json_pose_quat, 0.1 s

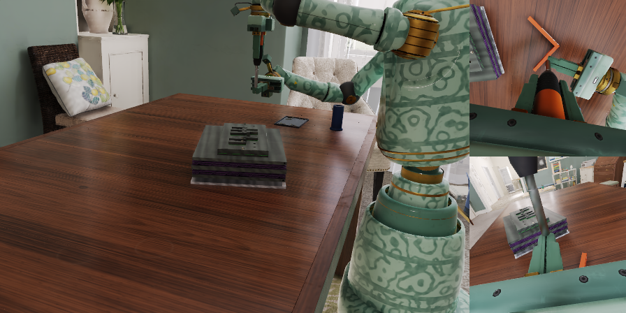R 560 48 148, 9 99 -10, 100 -9 -1, 0. L 559 56 268, 0 1 -100, 0 -100 -1, 30. Base. Camera 107 1447 391, 33 -89 -31, -93 -36 4
{"right": {"position": [0.560, 0.048, 0.148], "rotation": [0.454, -0.549, -0.500, -0.492], "gripper": 0.000}, "left": {"position": [0.559, 0.056, 0.268], "rotation": [0.003, -1.000, 0.001, 0.000], "gripper": 0.030}, "base": [0.000, 0.000, 0.000]}

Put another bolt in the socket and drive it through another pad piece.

{"right": {"position": [0.560, 0.048, 0.149], "rotation": [0.454, -0.549, -0.500, -0.493]}, "left": {"rotation": [0.002, -1.000, 0.000, 0.002], "gripper": 0.000}}
